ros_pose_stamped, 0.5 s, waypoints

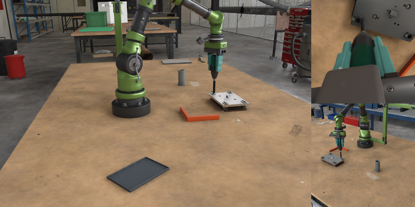R 398 65 920, 1 -2 -100, 50 -87 2, 34. Camera -70 -1216 1199, 14 94 -32, 99 -15 -2
pose: {position: {x: 0.3979, y: 0.0654, z: 0.9204}, orientation: {x: 0.966, y: 0.258, z: 0.000, w: 0.009}}
gripper: {position: 0.0337}

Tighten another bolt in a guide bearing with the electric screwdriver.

pose: {position: {x: 0.3954, y: 0.0644, z: 0.9121}, orientation: {x: 0.966, y: 0.258, z: -0.003, w: 0.007}}
gripper: {position: 0.0000}
